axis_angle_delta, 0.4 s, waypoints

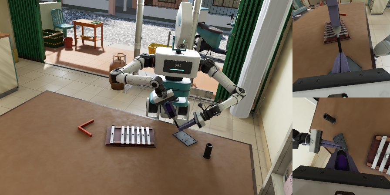R 453 -33 939, 0 50 -87, 11 -86 -49, 30. L 450 36 839, 0 -78 -63, -100 0 1, 2. Base. Camera 1704 -251 1703, -89 3 -46, -2 100 9

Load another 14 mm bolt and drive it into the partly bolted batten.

right position: 0.0 0.0 0.0; rotation: 0.99 -0.11 -0.05 0.2; gripper: 2.1
left position: 0.0 -0.1 0.1; rotation: -0.53 -0.85 -0.03 0.5; gripper: 1.7
base: 0.0 0.0 0.0
